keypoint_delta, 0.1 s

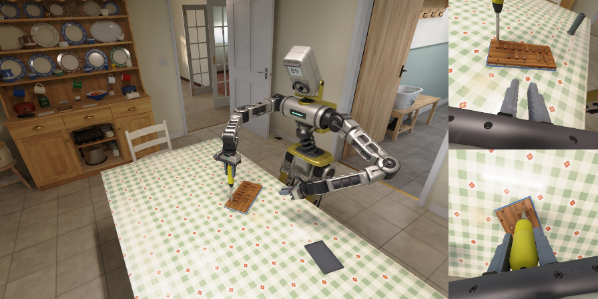R -2 715 1068, 0 100 -1, -81 0 59, 32. L 261 786 995, -66 51 55, 63 -1 77, 16. Base. Camera 936, -2 47 88, 100 5 0

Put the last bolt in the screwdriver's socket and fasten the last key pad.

R500500500474500519526500481 L500499500501501500500501500 B500500500
